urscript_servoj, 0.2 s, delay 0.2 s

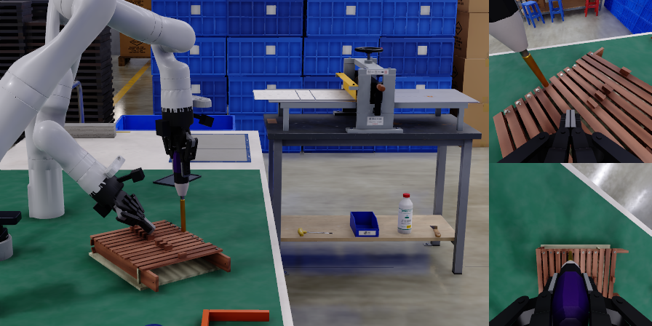R joints 23 38 -36 75 24 71 -25, 465 31 221, 5 1 -100, 57 -82 2, 34. L joints 59 43 -20 123 -87 -56 31, 380 -18 87, 71 0 -70, -9 -99 -9, 0. Camera 585 -1731 669, 2 97 -24, 100 -2 0
servoj([0.3999, 0.6705, -0.6241, 1.3139, 0.4259, 1.2418, -0.4294]) # right
rq_move(155) # right
servoj([1.0318, 0.7503, -0.3539, 2.1402, -1.5199, -0.9807, 0.5351]) # left
rq_move(255) # left

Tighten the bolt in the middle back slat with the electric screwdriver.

servoj([0.3850, 0.7043, -0.6527, 1.2806, 0.4393, 1.2706, -0.4262]) # right
rq_move(184) # right
servoj([1.0304, 0.7520, -0.3539, 2.1392, -1.5201, -0.9784, 0.5367]) # left
rq_move(254) # left
